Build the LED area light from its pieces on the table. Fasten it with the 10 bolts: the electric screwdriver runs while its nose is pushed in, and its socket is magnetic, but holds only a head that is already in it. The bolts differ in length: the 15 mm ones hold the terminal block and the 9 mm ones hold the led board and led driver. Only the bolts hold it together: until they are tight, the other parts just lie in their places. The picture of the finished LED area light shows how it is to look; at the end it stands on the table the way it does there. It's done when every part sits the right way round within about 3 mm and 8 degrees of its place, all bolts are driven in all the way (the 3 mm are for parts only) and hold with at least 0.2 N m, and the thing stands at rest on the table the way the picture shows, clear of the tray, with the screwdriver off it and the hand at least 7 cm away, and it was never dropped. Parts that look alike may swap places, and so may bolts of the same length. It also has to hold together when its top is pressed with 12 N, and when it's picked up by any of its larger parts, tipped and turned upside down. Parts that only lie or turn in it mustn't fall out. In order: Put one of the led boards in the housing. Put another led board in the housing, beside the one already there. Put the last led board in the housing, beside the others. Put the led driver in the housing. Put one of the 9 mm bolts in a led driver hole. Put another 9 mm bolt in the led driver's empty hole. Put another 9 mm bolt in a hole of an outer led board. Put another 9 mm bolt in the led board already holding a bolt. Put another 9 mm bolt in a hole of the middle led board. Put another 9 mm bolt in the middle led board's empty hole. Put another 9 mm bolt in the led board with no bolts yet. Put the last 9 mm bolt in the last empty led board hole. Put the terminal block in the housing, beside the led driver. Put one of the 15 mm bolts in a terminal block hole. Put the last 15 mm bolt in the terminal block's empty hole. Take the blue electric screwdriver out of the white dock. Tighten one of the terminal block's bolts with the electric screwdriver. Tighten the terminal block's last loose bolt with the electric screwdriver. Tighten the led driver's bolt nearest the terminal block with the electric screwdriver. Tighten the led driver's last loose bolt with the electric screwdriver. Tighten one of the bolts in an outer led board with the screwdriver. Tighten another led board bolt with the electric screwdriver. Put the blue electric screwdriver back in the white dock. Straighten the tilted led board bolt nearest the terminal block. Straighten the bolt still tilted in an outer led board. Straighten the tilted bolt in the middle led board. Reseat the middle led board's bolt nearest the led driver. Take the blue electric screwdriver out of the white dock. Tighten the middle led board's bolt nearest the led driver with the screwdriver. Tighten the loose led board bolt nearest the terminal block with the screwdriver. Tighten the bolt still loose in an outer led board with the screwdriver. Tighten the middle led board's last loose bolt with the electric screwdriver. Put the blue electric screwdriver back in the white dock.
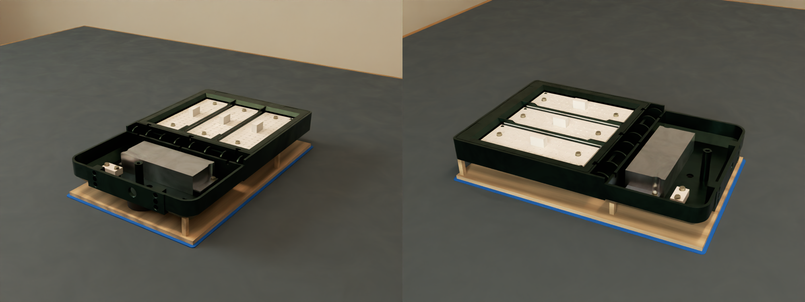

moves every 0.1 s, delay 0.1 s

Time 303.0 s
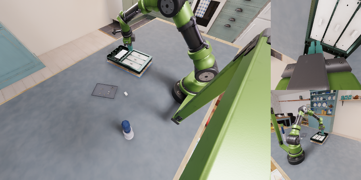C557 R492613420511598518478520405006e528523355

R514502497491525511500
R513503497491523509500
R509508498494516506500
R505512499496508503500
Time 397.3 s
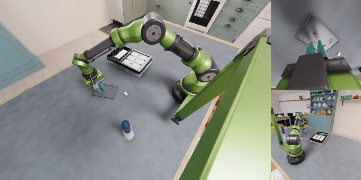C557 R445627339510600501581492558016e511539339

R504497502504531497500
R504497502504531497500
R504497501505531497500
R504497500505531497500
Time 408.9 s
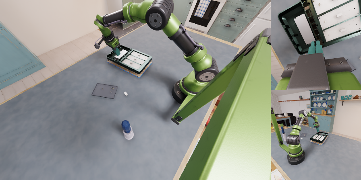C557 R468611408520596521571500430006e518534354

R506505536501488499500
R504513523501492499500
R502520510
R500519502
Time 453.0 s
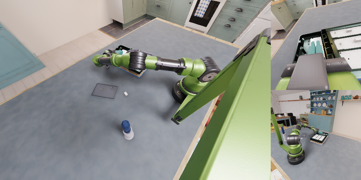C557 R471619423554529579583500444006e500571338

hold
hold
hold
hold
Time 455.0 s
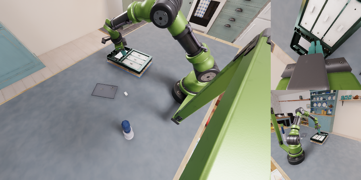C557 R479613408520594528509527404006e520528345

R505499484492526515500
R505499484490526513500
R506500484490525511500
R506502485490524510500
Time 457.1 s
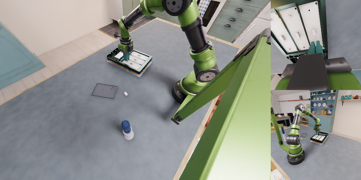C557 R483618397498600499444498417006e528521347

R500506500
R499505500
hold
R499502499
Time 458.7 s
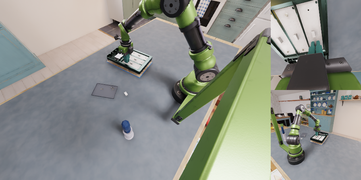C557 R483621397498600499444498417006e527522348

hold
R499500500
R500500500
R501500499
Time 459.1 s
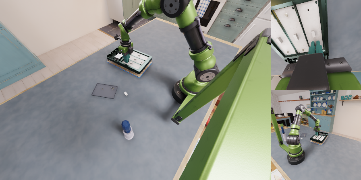C557 R483621397498600499444498417006e527522348

hold
R500501501
hold
R500502499
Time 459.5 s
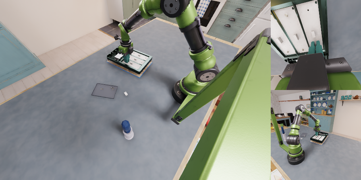C557 R483621397498600499444498417006e527522348

hold
R501502500
hold
R500501501
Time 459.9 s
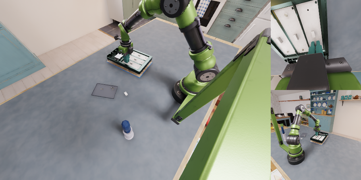C557 R483622397498600500444498417006e527522348

R499501501
hold
R500501500
R500500500
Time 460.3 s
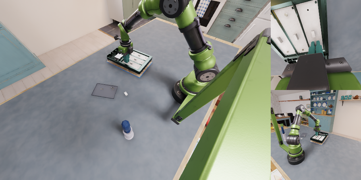C557 R483622397498600499444498417006e527523348

R501500500500500500514
R500500500500500500504
hold
R500500500
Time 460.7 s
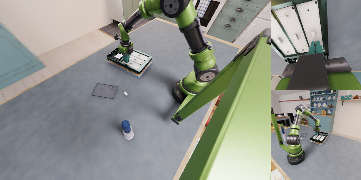C557 R483621397498600499444498417018e527522348

hold
hold
hold
hold
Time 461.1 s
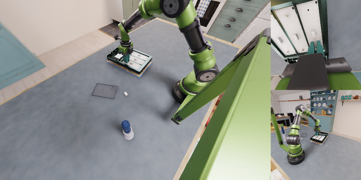C557 R483622397498600499444498417010e527522348

hold
hold
hold
hold
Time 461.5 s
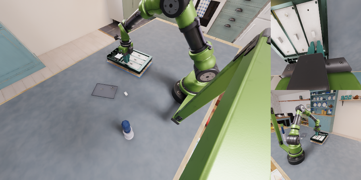C557 R483622397498600499444498417010e527522348

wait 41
R500497500
R500492500
R500486499500499500500
R499481498500498500500
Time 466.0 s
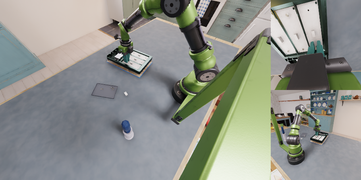C557 R483619397498600499444498417010e528521347

R496482493500493500504
R491490483501483499500
R486498474501474499503
R485503470500470500500
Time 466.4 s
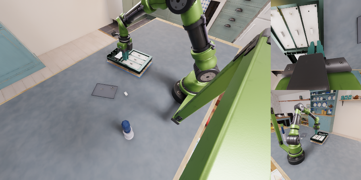C557 R481613393498600500455499411010e530519345

R484504468500469500500
R484503467501468500500
R484503466500468500500
R485504466500469499500
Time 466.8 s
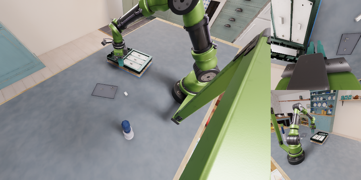C557 R473615378499600500505500400013e530519341

R485505467500469499506
R485506467500468500500
R485508467500468500500
R487508468500469500500
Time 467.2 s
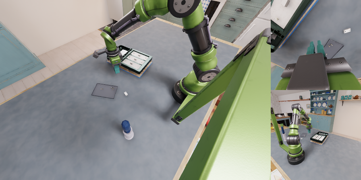C557 R467617366500600500545500411013e529520339

R488509470500471500506
R489513474500474500496
R491516482500481500500
R495516491500490500500
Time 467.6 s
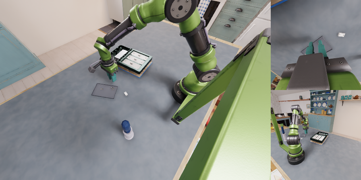C557 R462621353500600500579500438019e525522337

R499513496500496500507
R500507499
R500502500
hold
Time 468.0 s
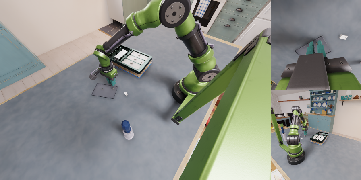C557 R460626350500600500584500446016e523525337

hold
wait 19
R499501498
R496505493
R493509488e493507499
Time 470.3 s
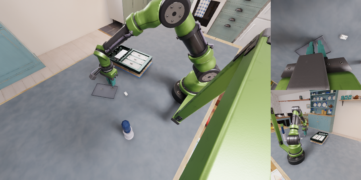C557 R460627350500600500584500446016e523525337

R492511485
R493510487
R495508491
R498507497
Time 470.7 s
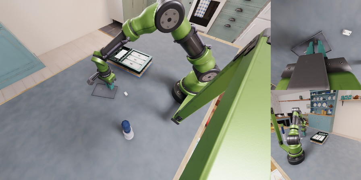C557 R457631344500600500584500446016e519529335

R500504500
hold
R500500500
R500500500500500500494
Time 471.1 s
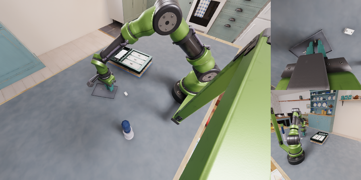C557 R456632344500600500584500446016e519529335

hold
R500500500500500500494
hold
R500500500500500500497
hold
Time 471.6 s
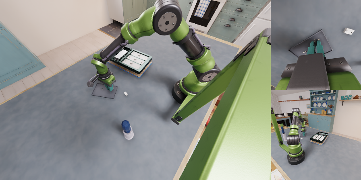C557 R456632344500600500584500446010e518529335

R500500500500500500497
R500500500500500500497
R500501500500500500497
hold
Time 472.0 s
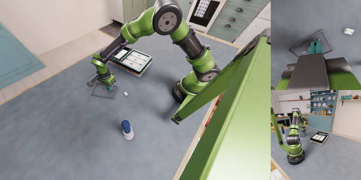C557 R456632344500600500584500446006e519529335

hold
R501502500
R500500500
hold
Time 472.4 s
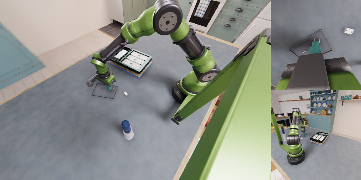C557 R456632344500600500584500446000e519529335

hold
hold
hold
hold
hold
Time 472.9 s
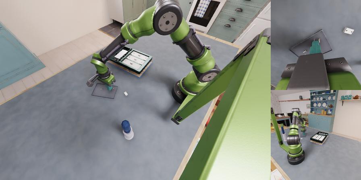C557 R456632344500600500584500446000e519529335

R498501499
R494502498
R492502497
R492503497500500500516
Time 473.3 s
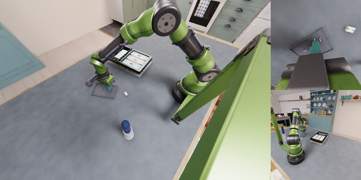C557 R455632343500600500584500446000e518530335

R494502498
hold
hold
hold
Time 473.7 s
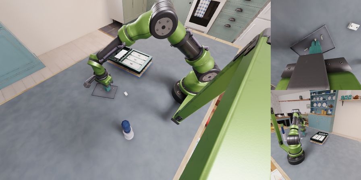C557 R453633343500600500584500446016e517531334

hold
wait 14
R501497501501500499500
R502490502503500498500
R504483505507500496500
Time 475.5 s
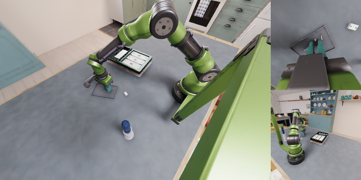C557 R453631343501600502584500446016e517531334

R508480510513500492500
R509483514516500490500
R508493513515500491500
R505503509511500494500
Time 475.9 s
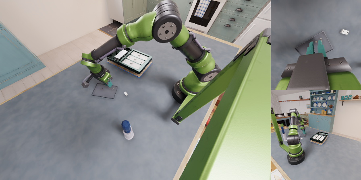C557 R456624347512597519584500446016e517531328

R502510505505500497500
R500509502
hold
hold
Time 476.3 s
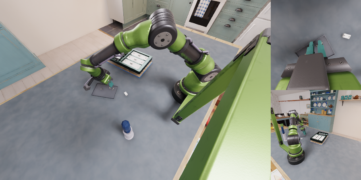C557 R457627349516595526584500446016e515534326

R500501500
hold
hold
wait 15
R500500500500500499503
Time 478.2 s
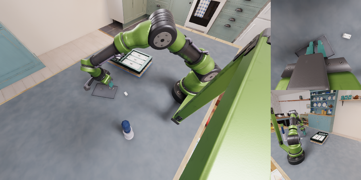C557 R457628349516595526584500446016e515534326

R500502499500504499500
R500504499500508500497
R500506498500508500500
R500508498500506500500
